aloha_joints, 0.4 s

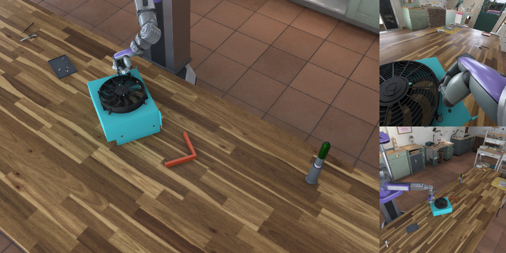R joints -48 84 155 -46 -85 136, 611 397 155, 47 15 -87, 29 -96 -1, 0, tips 21 44 80, 18 50 119, 6 36 86, -9 31 78, -20 32 71. Torso joints 650. Base. Camera 1449 1380 1344, -51 -37 -77, -59 81 0
[-0.838, 1.467, 0.155, -0.799, -1.475, 2.380, 0.00, 0.021, 0.044, 0.080, 0.018, 0.050, 0.119, 0.006, 0.036, 0.086, -0.009, 0.031, 0.078, -0.020, 0.032, 0.071, 0.650, 0.000, 0.000, 0.000]

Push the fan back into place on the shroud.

[-0.834, 1.467, 0.154, -0.799, -1.472, 2.377, 0.00, 0.021, 0.045, 0.080, 0.018, 0.050, 0.120, 0.006, 0.036, 0.087, -0.009, 0.031, 0.077, -0.019, 0.032, 0.071, 0.650, 0.000, 0.000, 0.000]
